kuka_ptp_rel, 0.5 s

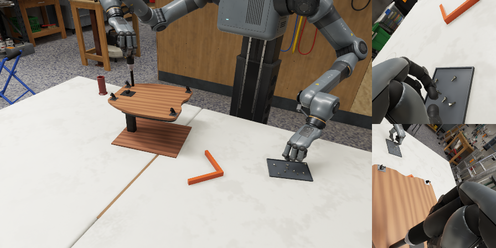R joints 26 50 -4 105 88 -88 -45, 559 -250 1084, 10 7 -99, 24 97 9, 11, tips 9 31 121, 25 64 125, 6 53 121, -14 43 57. L joints -32 44 -4 114 34 -38 -3, 384 412 800, 3 8 -100, -97 23 -1, 0, tips 17 -35 107, 25 -58 109, 6 -44 75, -13 -40 67. Torso joints 740. Base. Camera 1202 560 1406, -66 -53 -54, -63 77 2

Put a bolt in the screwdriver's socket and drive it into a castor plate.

R: GRIP(0.3)
